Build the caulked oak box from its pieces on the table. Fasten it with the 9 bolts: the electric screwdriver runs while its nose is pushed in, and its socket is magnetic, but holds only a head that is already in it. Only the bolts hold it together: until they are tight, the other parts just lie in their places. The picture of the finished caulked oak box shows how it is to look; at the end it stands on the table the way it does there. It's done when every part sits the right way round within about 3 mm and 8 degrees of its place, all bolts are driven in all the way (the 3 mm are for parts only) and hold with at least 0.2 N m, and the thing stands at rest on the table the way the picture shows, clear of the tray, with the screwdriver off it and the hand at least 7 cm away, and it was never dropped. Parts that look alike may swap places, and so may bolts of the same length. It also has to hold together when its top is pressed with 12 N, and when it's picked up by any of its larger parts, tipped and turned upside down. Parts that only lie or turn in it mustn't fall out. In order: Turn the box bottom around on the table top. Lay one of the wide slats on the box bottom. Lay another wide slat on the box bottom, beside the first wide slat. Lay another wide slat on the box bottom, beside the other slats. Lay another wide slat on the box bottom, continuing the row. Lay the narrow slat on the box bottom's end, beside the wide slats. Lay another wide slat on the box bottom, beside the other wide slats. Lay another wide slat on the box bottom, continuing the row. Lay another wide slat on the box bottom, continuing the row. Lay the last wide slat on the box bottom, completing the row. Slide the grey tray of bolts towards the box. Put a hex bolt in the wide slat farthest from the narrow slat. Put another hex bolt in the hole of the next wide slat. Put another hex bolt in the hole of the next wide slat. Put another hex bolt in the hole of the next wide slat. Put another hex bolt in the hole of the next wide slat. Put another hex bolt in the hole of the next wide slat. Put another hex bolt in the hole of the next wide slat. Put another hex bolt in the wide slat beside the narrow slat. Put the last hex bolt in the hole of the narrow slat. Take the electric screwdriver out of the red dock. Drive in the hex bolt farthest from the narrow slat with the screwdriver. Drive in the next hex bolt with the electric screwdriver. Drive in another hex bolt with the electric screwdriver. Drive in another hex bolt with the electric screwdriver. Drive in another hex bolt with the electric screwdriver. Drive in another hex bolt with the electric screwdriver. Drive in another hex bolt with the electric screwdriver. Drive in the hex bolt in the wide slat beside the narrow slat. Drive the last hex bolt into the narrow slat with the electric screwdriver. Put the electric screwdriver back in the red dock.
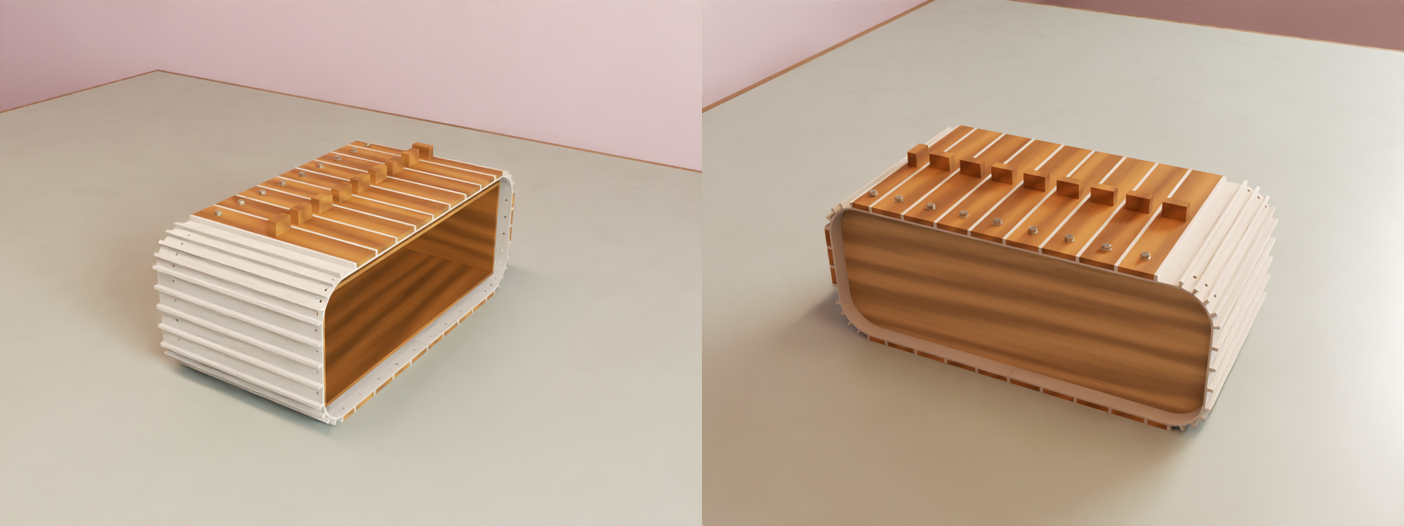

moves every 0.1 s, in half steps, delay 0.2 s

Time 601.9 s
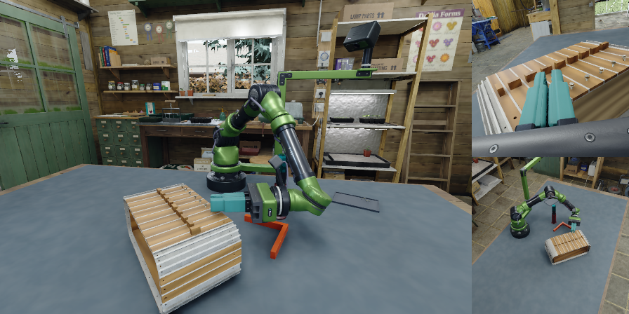C515 R485556353400500494494495600006e521501407

R498502499
R499504502
R499504502
R500504500
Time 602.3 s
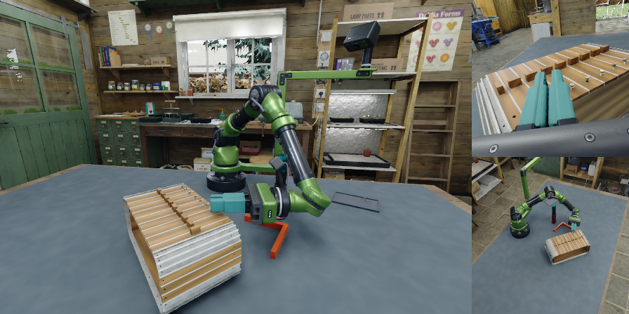C515 R485556353400499493493494600006e521501406

hold
hold
hold
hold
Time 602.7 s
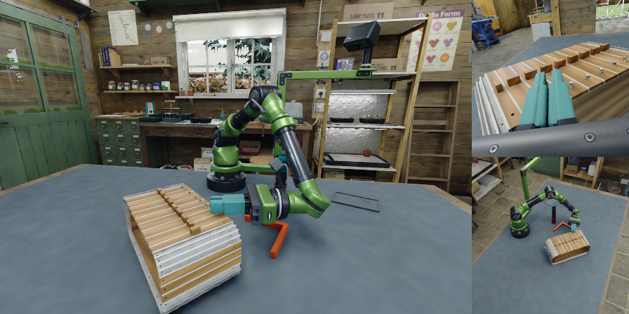C515 R485556353400499493493494600006e521501406

hold
hold
R502502501498500499500
R501502503494502499500
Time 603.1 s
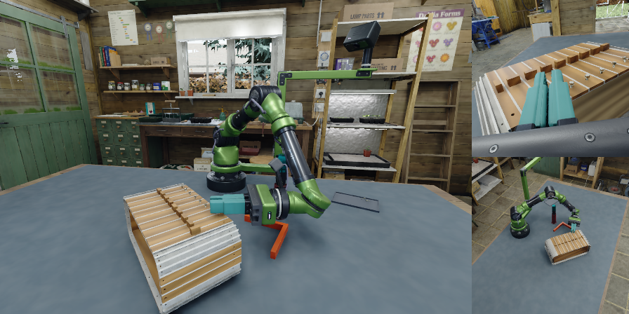C515 R485556353400499493493494600006e521501406

R501504503492502498500
R499504502492500498514
R499504502496500498506
hold
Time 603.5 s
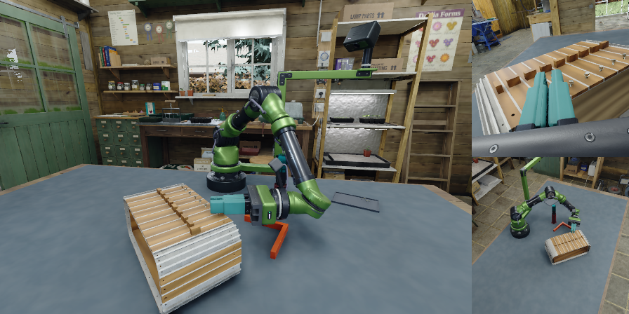C515 R485557353400500494494499600006e520501406

hold
hold
hold
hold
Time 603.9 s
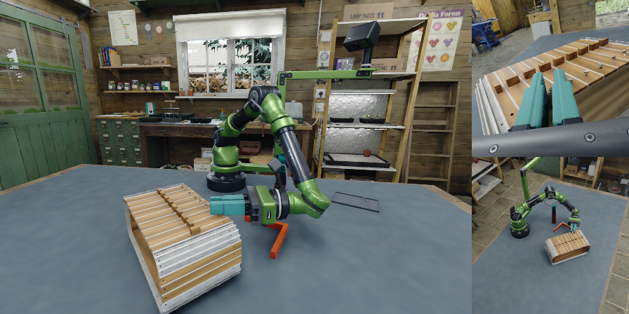C515 R485557353400500494494500600012e520501406

hold
hold
hold
hold
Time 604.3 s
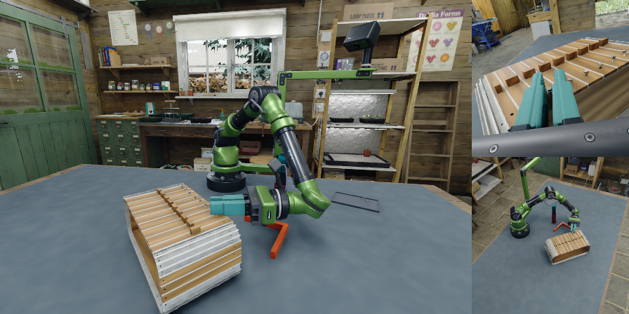C515 R485557353400500494494500600012e520501406

hold
hold
hold
hold
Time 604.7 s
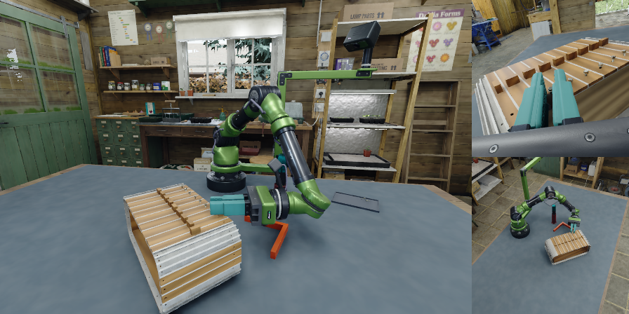C515 R485557353400500494494500600012e520501406

hold
hold
hold
hold
